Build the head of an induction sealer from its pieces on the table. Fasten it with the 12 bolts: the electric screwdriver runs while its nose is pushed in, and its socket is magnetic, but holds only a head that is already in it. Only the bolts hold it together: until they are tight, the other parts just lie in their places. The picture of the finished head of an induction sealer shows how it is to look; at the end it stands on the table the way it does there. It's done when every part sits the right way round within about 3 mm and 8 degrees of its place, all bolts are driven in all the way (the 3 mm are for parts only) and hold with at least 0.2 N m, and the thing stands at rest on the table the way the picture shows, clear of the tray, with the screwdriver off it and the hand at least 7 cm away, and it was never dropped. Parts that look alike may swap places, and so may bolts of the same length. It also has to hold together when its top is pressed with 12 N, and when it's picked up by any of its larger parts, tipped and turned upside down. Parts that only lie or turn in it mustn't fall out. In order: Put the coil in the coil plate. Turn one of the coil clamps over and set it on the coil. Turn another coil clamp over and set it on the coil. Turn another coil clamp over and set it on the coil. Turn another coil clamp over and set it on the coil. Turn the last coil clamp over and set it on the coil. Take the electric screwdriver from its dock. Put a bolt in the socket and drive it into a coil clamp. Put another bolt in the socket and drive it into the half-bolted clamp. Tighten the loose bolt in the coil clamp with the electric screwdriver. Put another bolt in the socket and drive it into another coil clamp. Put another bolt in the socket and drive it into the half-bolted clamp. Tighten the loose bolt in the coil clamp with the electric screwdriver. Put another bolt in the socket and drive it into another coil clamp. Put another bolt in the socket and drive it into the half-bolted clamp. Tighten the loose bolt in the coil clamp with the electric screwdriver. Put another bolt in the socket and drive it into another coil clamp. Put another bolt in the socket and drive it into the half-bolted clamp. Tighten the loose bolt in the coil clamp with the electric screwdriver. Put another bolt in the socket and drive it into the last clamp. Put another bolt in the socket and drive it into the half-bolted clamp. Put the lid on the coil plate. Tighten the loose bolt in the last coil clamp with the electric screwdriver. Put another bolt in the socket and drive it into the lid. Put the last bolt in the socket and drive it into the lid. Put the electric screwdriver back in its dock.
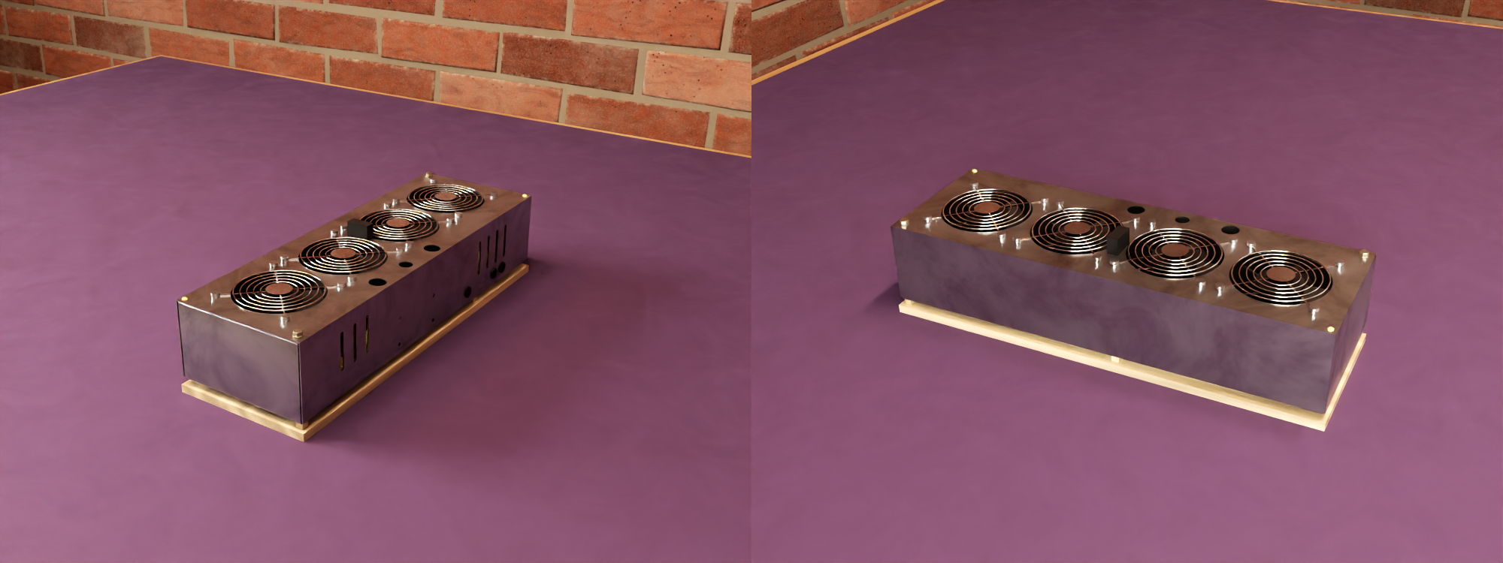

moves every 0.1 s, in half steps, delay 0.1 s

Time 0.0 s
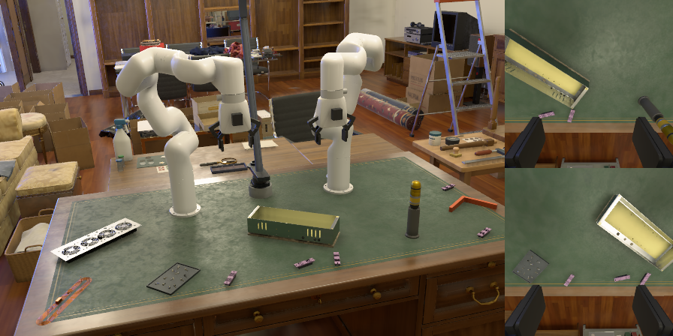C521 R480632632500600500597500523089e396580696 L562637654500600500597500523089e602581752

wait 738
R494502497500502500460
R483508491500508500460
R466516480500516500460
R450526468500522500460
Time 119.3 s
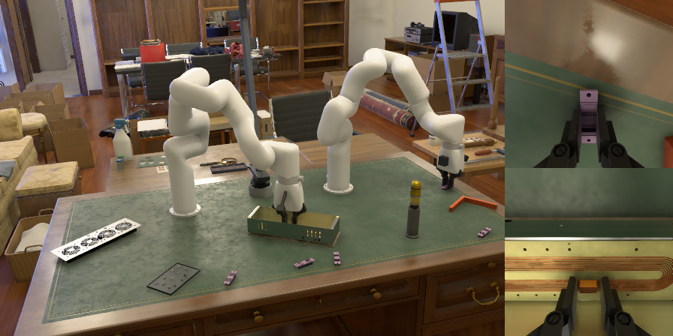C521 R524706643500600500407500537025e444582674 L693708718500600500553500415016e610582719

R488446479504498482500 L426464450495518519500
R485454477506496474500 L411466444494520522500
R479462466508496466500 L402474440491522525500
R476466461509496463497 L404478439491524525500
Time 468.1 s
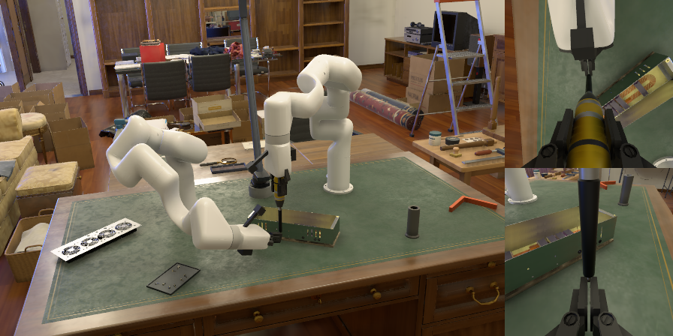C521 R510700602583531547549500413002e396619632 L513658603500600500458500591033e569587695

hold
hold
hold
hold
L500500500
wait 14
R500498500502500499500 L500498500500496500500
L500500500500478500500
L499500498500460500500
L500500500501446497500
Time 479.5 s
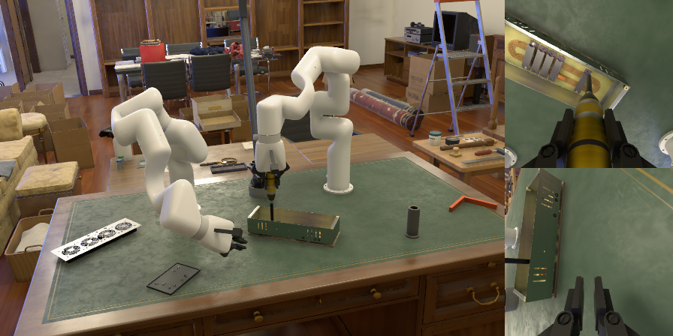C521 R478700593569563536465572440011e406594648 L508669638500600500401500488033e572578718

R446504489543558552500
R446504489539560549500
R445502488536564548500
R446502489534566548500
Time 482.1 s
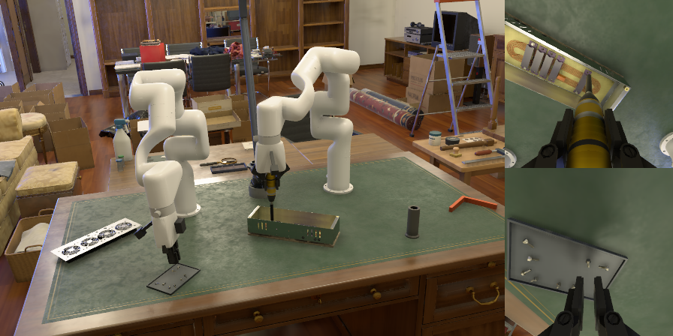C521 R428703583510599498518500598011e421580668 L508669638500600500401500488033e572578718

hold
hold
hold
hold
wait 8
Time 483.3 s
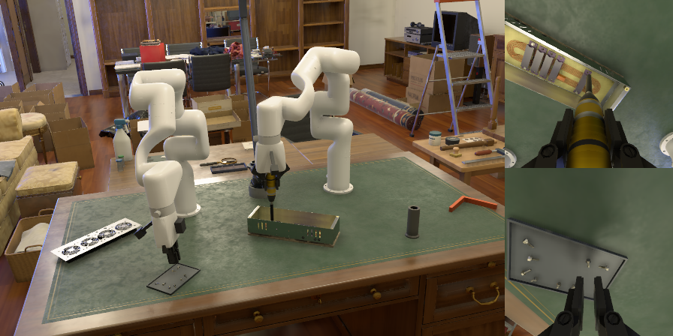C521 R428703583510599498518500598011e421580668 L508669638500600500401500488033e572578718

hold
hold
hold
hold
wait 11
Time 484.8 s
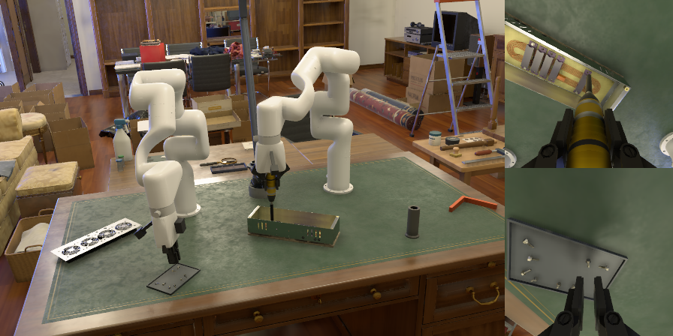C521 R428703583510599498518500598011e421580668 L508669638500600500401500488033e572578718

hold
hold
hold
hold
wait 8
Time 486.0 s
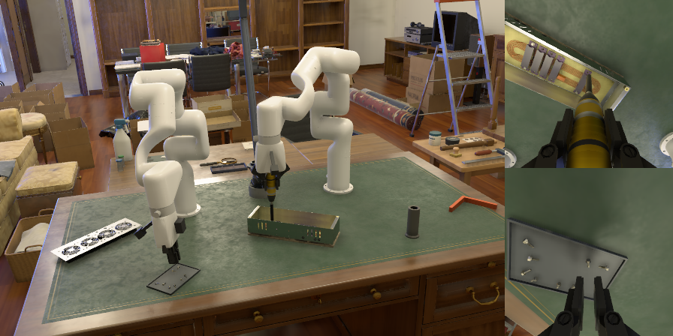C521 R428703583510599498518500598011e421580668 L508669638500600500401500488033e572578718

hold
hold
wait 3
R500504500500500496500 L500500500
R500514500498500485500 L504506500
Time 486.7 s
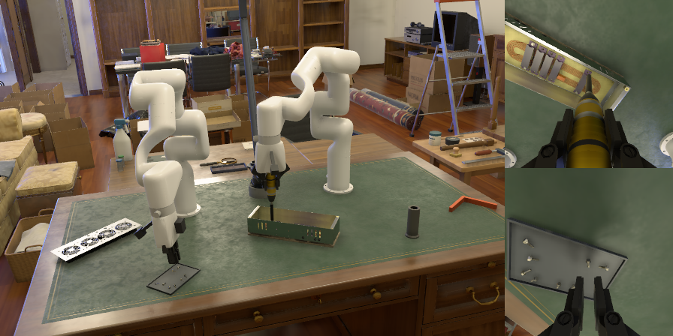C521 R428703583511599498518500598011e421580668 L508669638500600500401500488033e572578718

R498526501495500475500 L504510500
R498532501494500473500 L505514497
R500530500494500478500 L501512497
R499522498 L502510499
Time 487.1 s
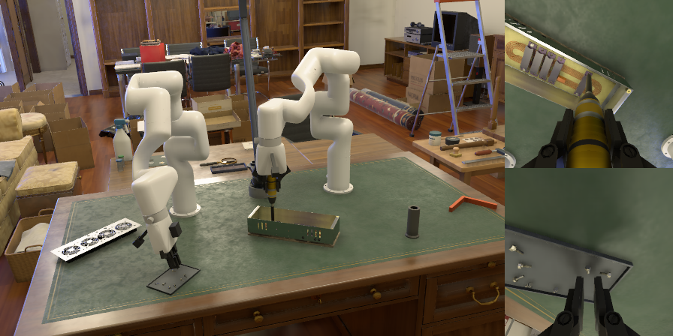C521 R428709583527596495518500598011e418582664 L508672638500600500401500488033e572578717

R499514498 L500506500
R502508499
R500506500
R500504500 L499498498
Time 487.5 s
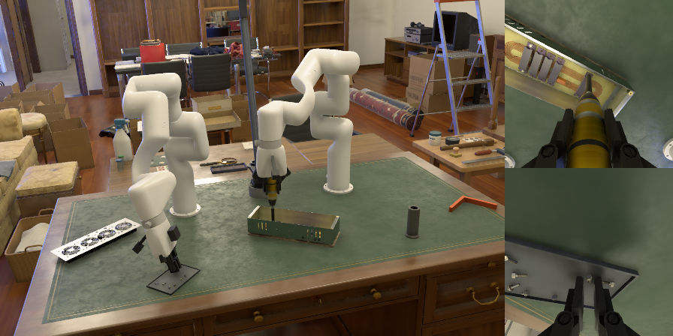C521 R428711582528596494518501598011e417583662 L508673638500600500401500488033e571578717

hold
L497498499
R500500500500500500496
L499500498
hold
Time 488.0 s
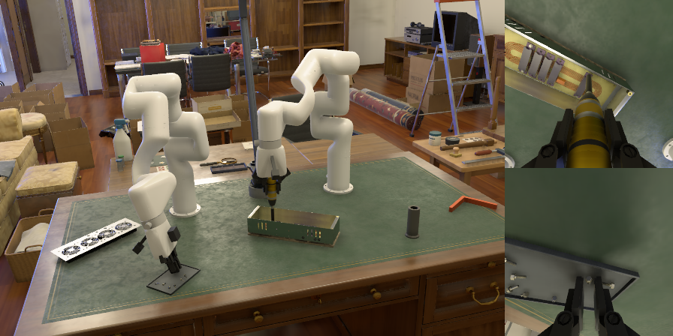C521 R428712582528596494518500598010e417583662 L508673637500600500401500488033e571578716

L502504499
R502502499500500504500
R504502495503500514500 L504504503
R505502493505500525500
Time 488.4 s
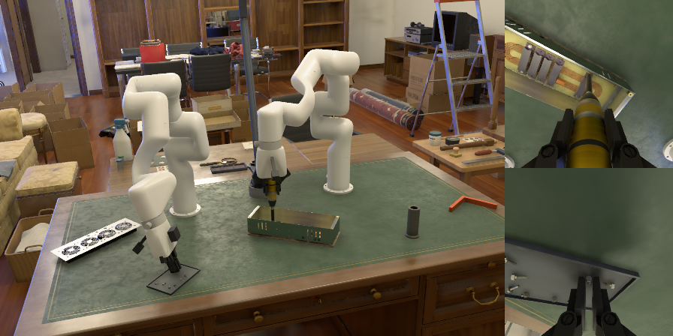C521 R428712582527596495518501598007e418583662 L508674637500600500401500488033e571578716

R505502488504500528500 L502502503
R501504490503500521500
R500504496502500512500 L499502503
R500504500502500503504 L498500501
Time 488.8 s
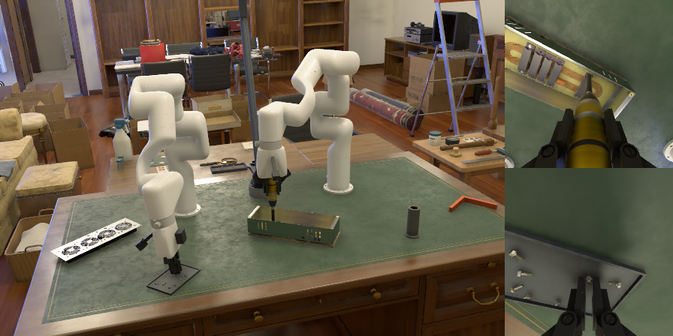C521 R429712580511599497518501598007e422584661 L508674638500600500401500488033e571578717

L499502498
L502502499
L503500501
R503500498
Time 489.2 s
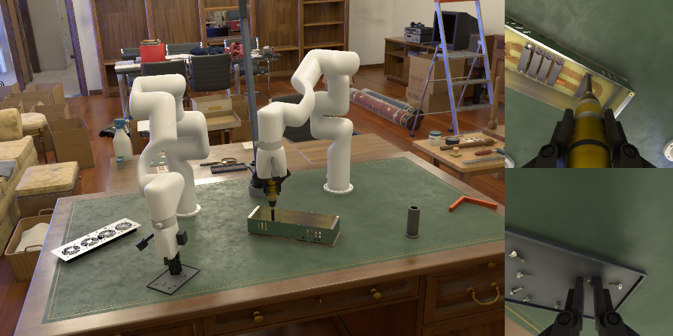C521 R429712580510599498518500598011e422584660 L508674638500600500401500489033e572578717

R509500500 L498500501
R512502498
L499500498
L501500497
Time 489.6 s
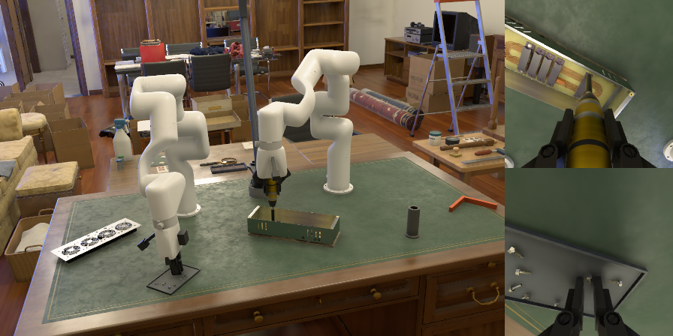C521 R430712580510599498518500598011e422584660 L508674638500600500401500488033e571578717

R501504502 L502500499
R501506502
L501500502
hold
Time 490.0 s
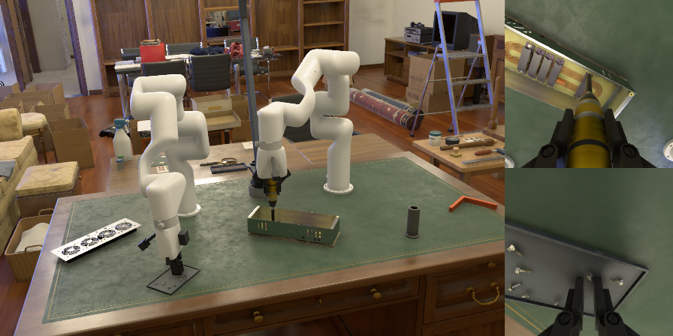C521 R430712580510599498518500598011e422584660 L508674638500600500401500488033e571578717

hold
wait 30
R501506502500500500495 L500502500
R501506502500500500495 L501506502
R501506502500500500495 L501508502
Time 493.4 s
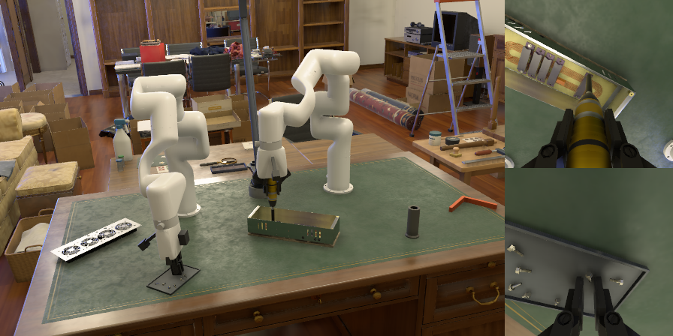C521 R430712580510599498518500598011e422584660 L508674638500600500401500488033e571578717

L504510503
R500506500500500500494 L504512503
hold
hold
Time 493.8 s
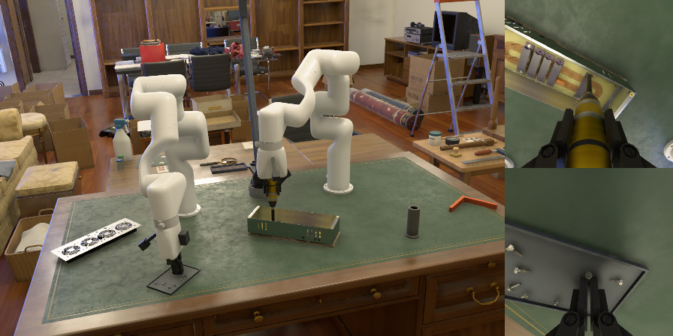C521 R430712580510600498518500598002e423584660 L509674638499600500401499488033e572578717

L502512503
hold
hold
hold
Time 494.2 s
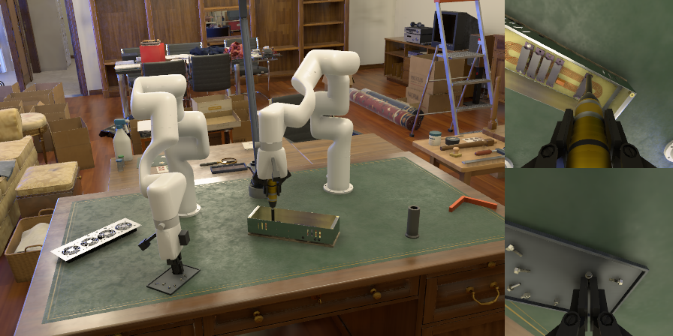C521 R430712580510600498518500598002e423584660 L509675638500600500401500488033e571578717

L504512503
hold
hold
L504512503
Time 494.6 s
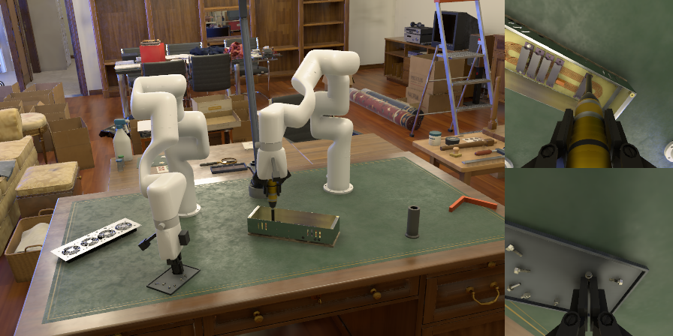C521 R430712580510600498518500598002e423584660 L509675638499600500401499488033e571578717

hold
L504512503
hold
L503512501
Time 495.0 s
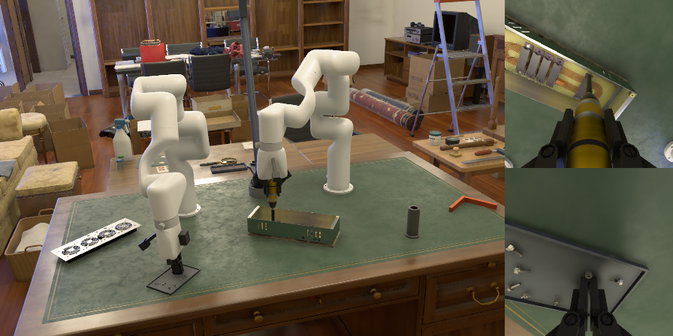C521 R430712580510600498518500598002e423584660 L509675638499600500401499488033e571578717

L501514502
hold
hold
hold
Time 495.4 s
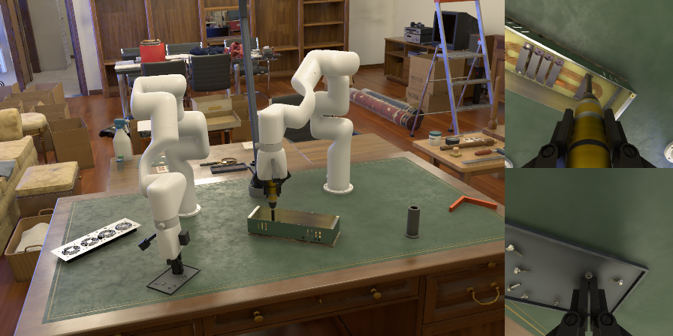C521 R430712580510600498518500598002e423584660 L508675638500600500401500488033e571578716

hold
hold
hold
hold
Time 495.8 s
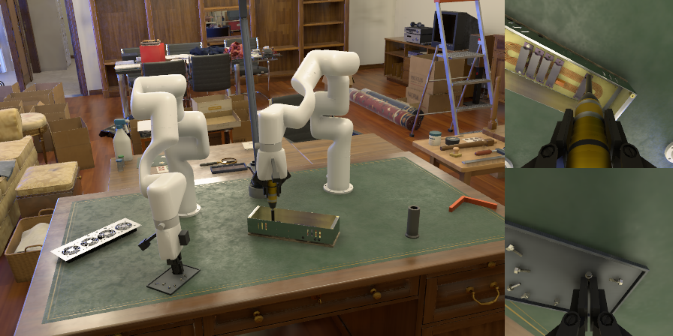C521 R430712580510600498518500598002e423584660 L508675638500600500401500488033e571578716

hold
hold
hold
hold
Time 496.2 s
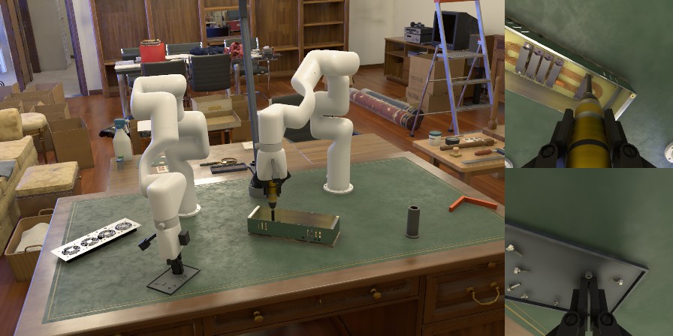C521 R430712580510600498518500598002e423584660 L508675638500600500401500488033e571578716

hold
hold
hold
hold
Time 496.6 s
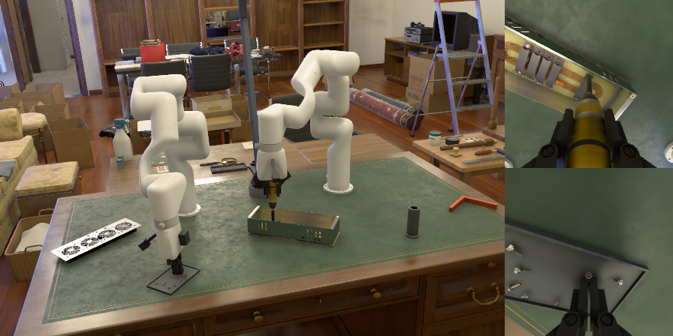C521 R430712580510600498518500598002e423584660 L508675638500600500401500488032e571578716

L504512503
hold
hold
hold
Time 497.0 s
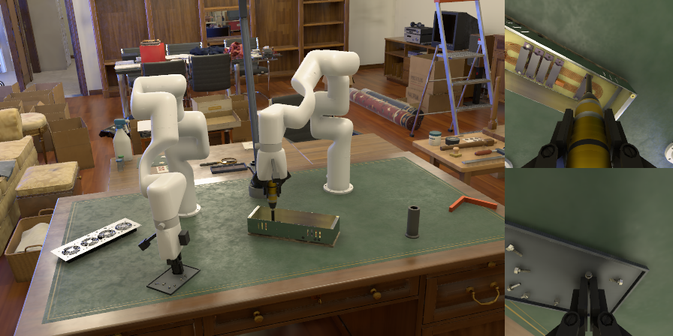C521 R430712580510600498518500598002e423584660 L508676638500600500401500488033e571578716

hold
hold
hold
hold
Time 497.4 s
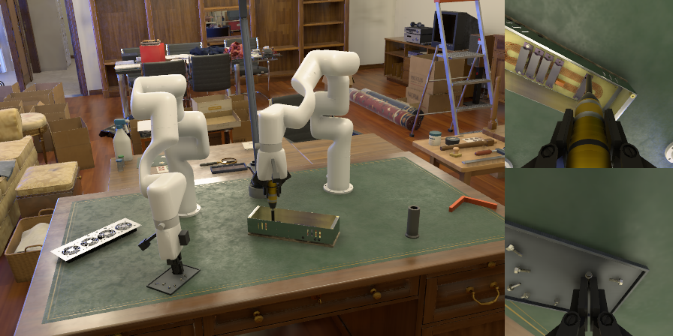C521 R430712580510600498518500598002e423584660 L508676638500600500401500488033e571578716

hold
hold
hold
hold
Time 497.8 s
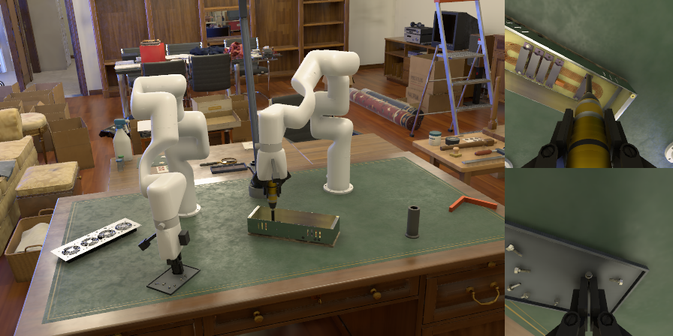C521 R430712580510600498518500598002e423584660 L508676638500600500401500488033e571578716

hold
hold
hold
hold
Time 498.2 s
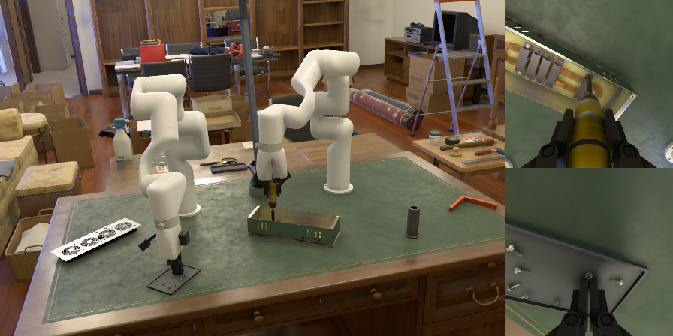C521 R430712580510600498518500598002e423584660 L508676638500600500401500488033e571578716

hold
hold
hold
hold
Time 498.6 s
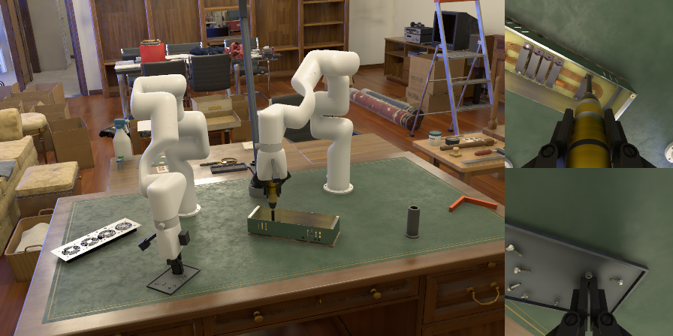C521 R430712580510600498518500598002e423584660 L508676638500600500401500488033e571578716

hold
hold
hold
hold
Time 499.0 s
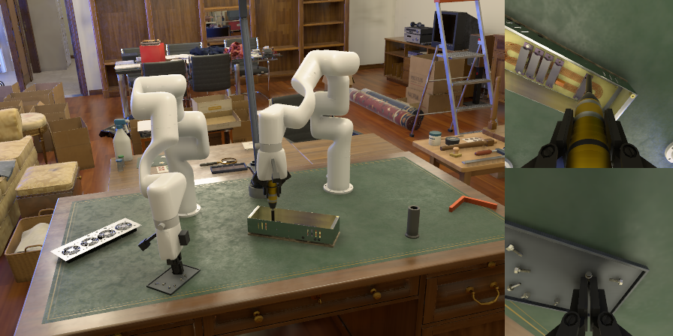C521 R430712580510600498518500598002e423584660 L508676638500600500401500488033e571578716

hold
hold
hold
hold
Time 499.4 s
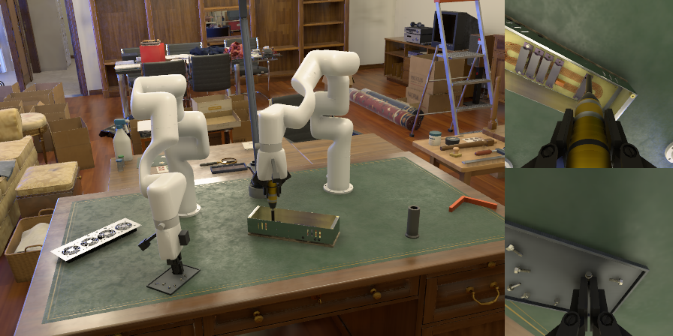C521 R430712580510600498518500598002e423584660 L508676638500600500401500488033e571578716

hold
hold
hold
hold
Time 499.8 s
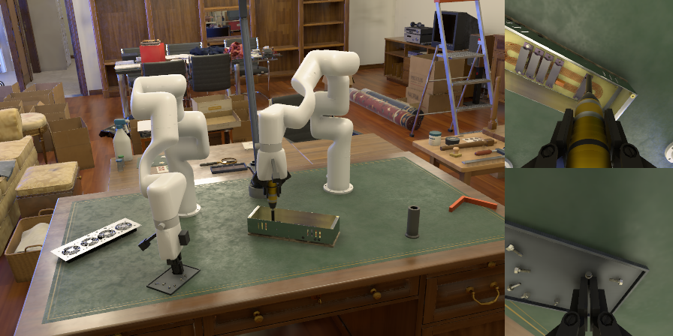C521 R430712580510600498518500598002e423584660 L508676638500600500401500488033e571578716

hold
R501500502499498498500 L501508502
R501486502499496498500 L501504502
R508468502500486496500 L500500500
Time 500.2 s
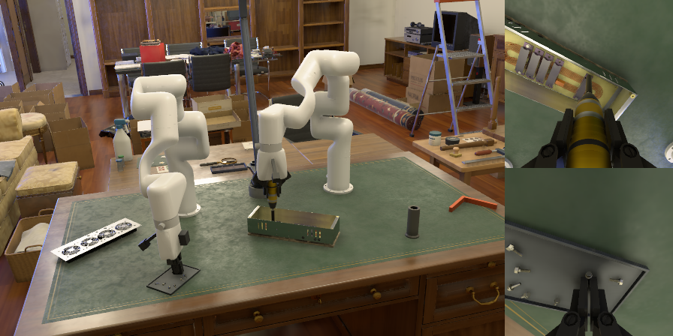C521 R431712581510599498518500598002e422584661 L508675638500600500401500488033e571578716

R523450503501466490500 L502498499500496500500
R537452509503444485500 L501496497500492500500
R548466512500428479500 L499496498500492500500
R554480513498422476500 L499494498499494498500
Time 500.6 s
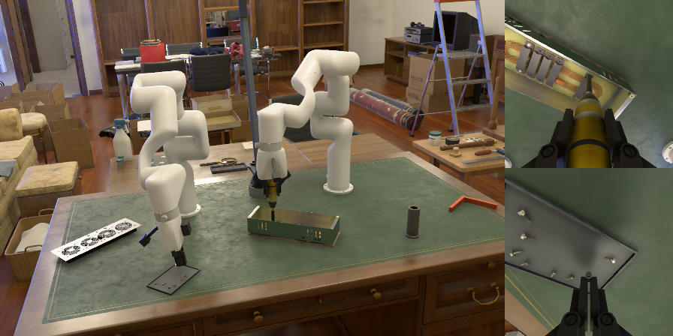C521 R436704582517598502490500599002e422581665 L508675637500600501401500485033e571578716

R558490513494420473500 L499492498
R558496513492420470500e486508483 L499490498
R555500512490424469500
R553498512486424467500
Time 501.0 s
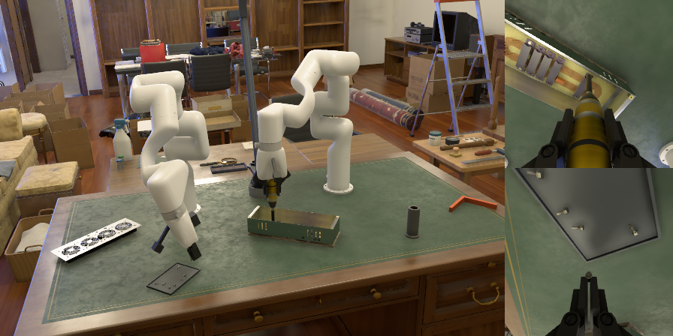C521 R448702585532594512438511578002e419583662 L508674637500600501401500483033e571578716

R554498513483426466500 L501498502
R552498514480428465500
R552500514477430463500
R554502513475430459500
